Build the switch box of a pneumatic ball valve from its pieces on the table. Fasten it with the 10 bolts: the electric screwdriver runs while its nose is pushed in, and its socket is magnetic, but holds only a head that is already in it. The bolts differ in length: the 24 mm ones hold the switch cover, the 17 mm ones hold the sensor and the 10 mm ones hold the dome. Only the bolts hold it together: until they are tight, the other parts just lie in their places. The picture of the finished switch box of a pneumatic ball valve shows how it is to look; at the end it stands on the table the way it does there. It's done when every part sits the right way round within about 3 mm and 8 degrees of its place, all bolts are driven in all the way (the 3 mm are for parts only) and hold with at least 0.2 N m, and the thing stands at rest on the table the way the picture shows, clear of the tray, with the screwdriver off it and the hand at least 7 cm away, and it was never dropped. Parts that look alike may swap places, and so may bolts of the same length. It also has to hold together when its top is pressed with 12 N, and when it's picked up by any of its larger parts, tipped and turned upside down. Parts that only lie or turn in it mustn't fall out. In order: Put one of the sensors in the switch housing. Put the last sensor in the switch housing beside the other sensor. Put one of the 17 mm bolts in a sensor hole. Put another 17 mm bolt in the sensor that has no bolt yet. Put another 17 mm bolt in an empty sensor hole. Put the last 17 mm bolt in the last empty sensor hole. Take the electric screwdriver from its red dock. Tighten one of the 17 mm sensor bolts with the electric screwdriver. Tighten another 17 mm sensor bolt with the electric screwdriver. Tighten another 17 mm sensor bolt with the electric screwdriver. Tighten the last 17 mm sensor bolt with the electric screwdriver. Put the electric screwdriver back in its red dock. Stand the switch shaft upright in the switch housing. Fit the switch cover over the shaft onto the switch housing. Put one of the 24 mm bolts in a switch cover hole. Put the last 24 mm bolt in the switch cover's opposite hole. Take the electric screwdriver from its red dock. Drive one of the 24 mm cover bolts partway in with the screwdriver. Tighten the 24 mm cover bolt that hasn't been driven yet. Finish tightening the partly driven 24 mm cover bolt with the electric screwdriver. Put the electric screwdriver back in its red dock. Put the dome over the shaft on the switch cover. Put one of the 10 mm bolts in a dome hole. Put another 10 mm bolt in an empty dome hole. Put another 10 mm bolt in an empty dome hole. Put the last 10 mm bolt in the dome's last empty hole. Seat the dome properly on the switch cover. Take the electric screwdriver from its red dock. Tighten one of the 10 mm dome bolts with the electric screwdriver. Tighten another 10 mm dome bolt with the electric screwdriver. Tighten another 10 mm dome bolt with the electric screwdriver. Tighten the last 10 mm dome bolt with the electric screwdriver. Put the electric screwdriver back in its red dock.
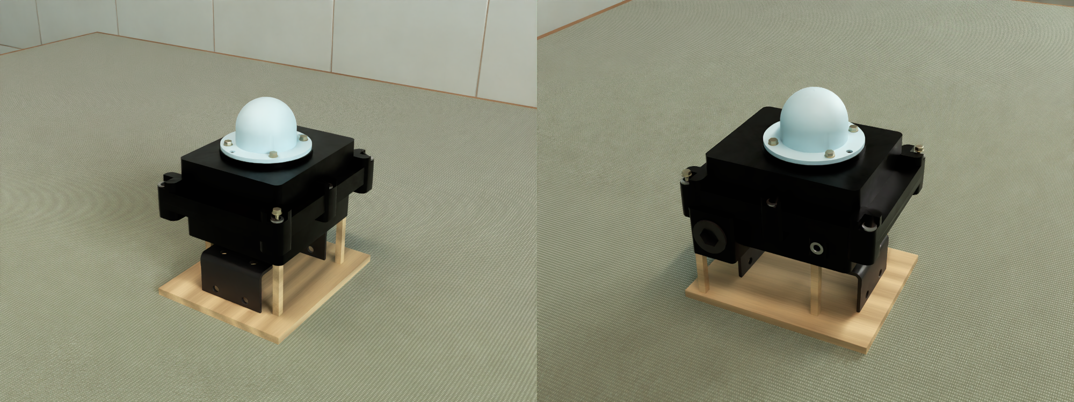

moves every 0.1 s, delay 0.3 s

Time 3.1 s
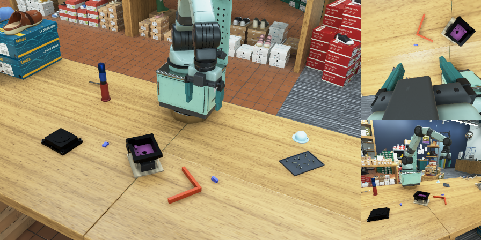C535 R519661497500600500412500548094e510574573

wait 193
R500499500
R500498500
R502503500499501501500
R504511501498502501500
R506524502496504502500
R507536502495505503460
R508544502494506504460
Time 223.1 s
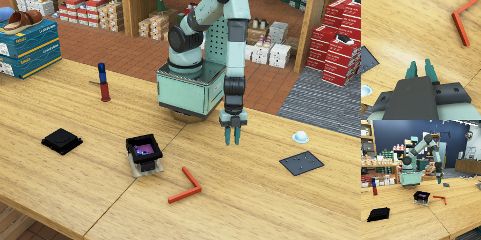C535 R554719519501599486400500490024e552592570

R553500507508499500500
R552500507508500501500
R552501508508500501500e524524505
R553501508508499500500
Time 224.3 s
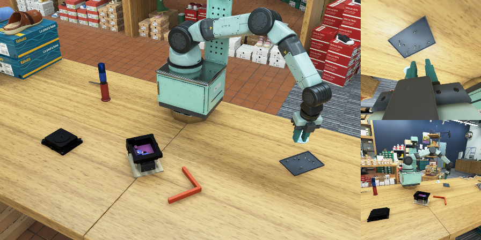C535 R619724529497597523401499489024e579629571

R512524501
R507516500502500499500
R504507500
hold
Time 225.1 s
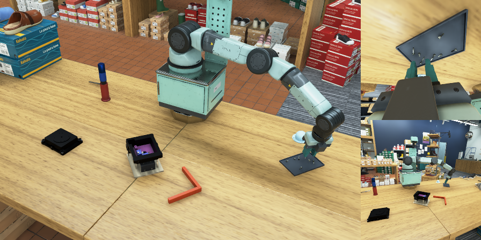C535 R629741530496594534401500488024e578655564

hold
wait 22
R500500500500501500485
R500502499
R500504498500501500500
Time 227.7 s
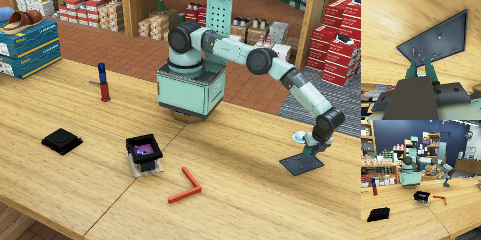C535 R629741530496594534401500488024e578655564

R500506498500502500500
R500507499500503500500
R500508500
R500506500
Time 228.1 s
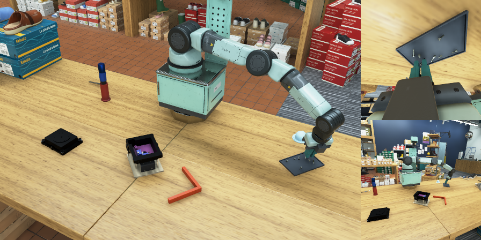C535 R629743530497594534401500490008e577657564

R500504499
R500503499
hold
hold
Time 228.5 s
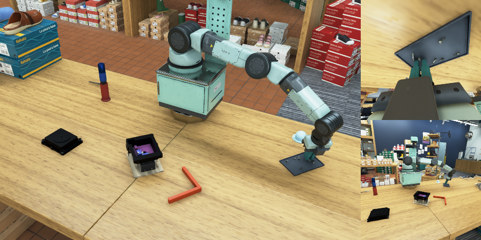C535 R629745530497594534400500491008e577660563

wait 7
R500500501
hold
R501500501
hold
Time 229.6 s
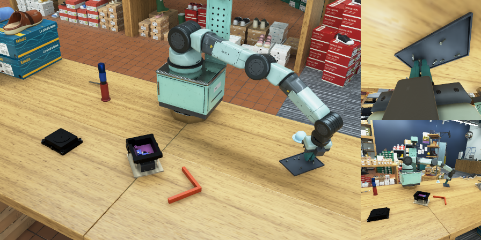C535 R629746530497594534400500492008e577660563

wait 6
R500500500500500500492
hold
hold
hold
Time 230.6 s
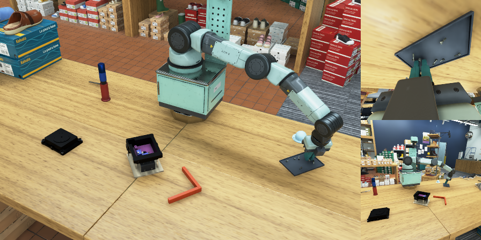C535 R629746530497594534400500492008e577660563

hold
R500499500
R500496500
R500494499500503500500
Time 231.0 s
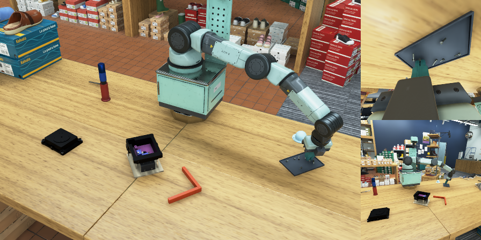C535 R629746530497594534400500492002e577660563

R499493498500508500500
R498495497500513500500
R498497497500516500500
R498499496500518500500
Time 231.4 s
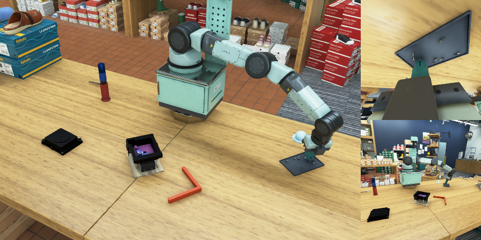C535 R629744530498594534400500495002e577656563

R499500495500519500500e501487502
R498500495500519500500
R498499495500519500500
R498499495500519500500
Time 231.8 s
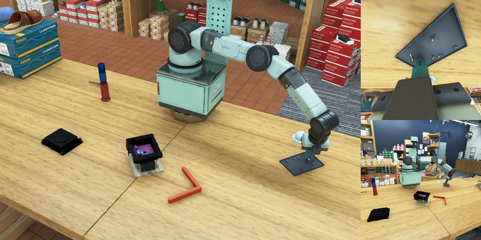C535 R628743528507594534402500519002e577649563

R498499495500519500500
R498500495500518500500
R498501495500518500500
R498504497500515500500
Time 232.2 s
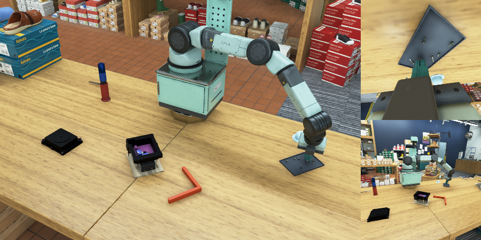C535 R627743526516594530411500547002e577643564

R499505498500509500500
R499506499500504500500
R499506499
hold
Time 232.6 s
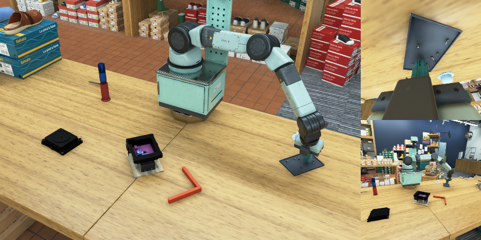C535 R626744524523594526425500566002e577641564

R500501500
hold
hold
hold
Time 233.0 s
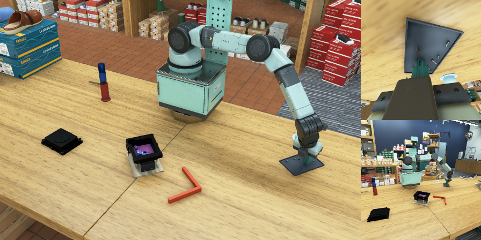C535 R626746524523594525426500568002e577642563

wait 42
R500500500500500500515
R500500500500500500507
hold
hold
hold
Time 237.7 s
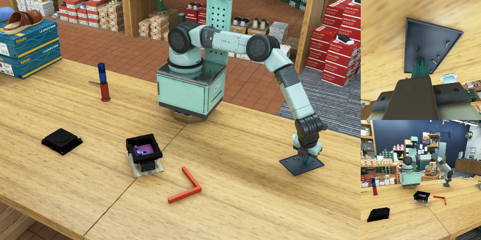C535 R626746524523594525426500568005e577642564

hold
hold
R501498500
R501495500499499500500
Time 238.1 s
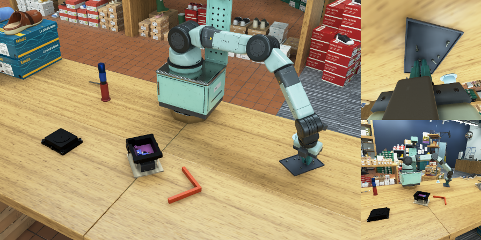C535 R626746524523594525426500568007e577642564

R500492500498496501500
R500492501498493502500
R500493501497489503500
R500494501496488503500
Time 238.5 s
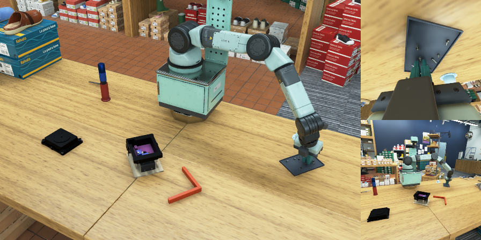C535 R626744524523594525425501567007e577641564

hold
R499499500499498501500e497497496
R499500500500498501517
R500497500498492501500
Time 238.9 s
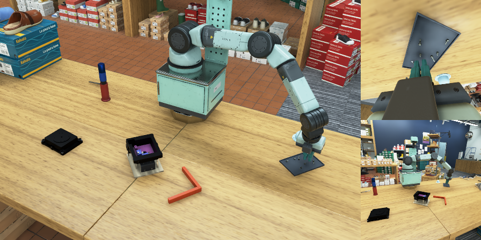C535 R626741524516596523417500555007e578640566

R500496501496486503500
R500495500495483504500
R500495500495483504500
R500495500495483504500
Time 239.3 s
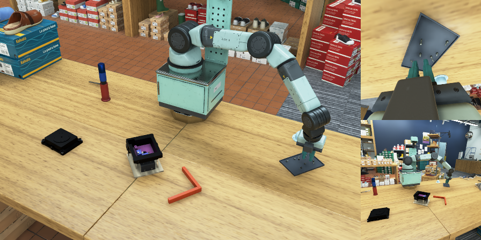C535 R626740524511597521411500545024e578639566

R500496500495483504500
R499497500496483504500
R500497501496482504500
R500497500496482505500
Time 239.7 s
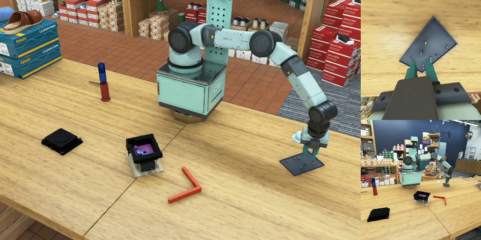C535 R626738524500599515402497521024e580639569

R500498500496483505500
R500498500497483504500
R500499499497482504500
R501499499497482505500
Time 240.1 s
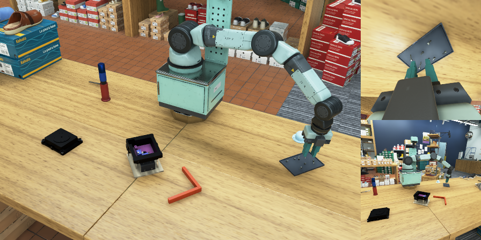C535 R626737524490599508401491495024e583641572

R501499500497482505500
R500500501497483505500
R500500500497483505500
R500500500498483506500
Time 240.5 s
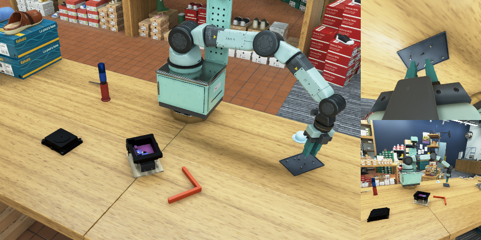C535 R626737524482598500406483469024e584642575

R500500499498482506500
R501500499498482506500
R501499500498483506500
R501499500498483506500
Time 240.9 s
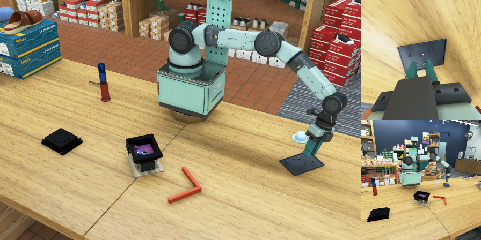C535 R626737524475597491419475447024e586644578

R501499499498483506500
R501500499499483506500
R500500500499482507500
R500500500499483507500
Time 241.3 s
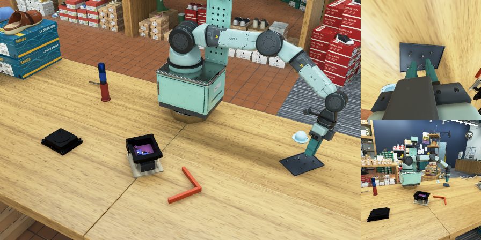C535 R627736524471594483435467431024e588644581

R501499500499483507500
R502499499499483507500
R502499499499483507500
R501499500499483507500
